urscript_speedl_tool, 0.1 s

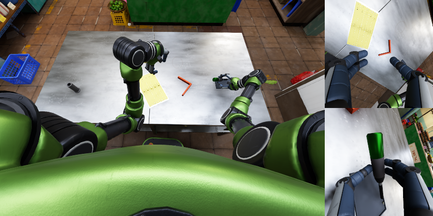R 447 744 523, -51 53 68, 14 -73 67, 23, tips 0 -21 145, 12 19 146, -12 19 146. L -17 448 403, 15 93 35, 71 -34 61, 50, tips 0 34 145, 12 -33 146, -12 -33 146. Base. Camera 1577, 0 93 36, 100 0 0

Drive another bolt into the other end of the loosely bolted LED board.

speedl(in_tool([-0.053, 0.004, 0.006, 0.00, 0.00, 0.00]), a=5) # right
rq_move(239) # right
set_thumb([0.000, 0.000, 0.000]) # right
set_index([0.000, 0.000, 0.000]) # right
set_middle([0.000, 0.000, 0.000]) # right
speedl(in_tool([0.000, 0.000, 0.000, 0.00, 0.00, 0.00]), a=5) # left
rq_move(154) # left
set_thumb([0.000, 0.000, 0.000]) # left
set_index([0.000, 0.000, 0.000]) # left
set_middle([0.000, 0.000, 0.000]) # left
set_base([0.000, 0.000, 0.00])
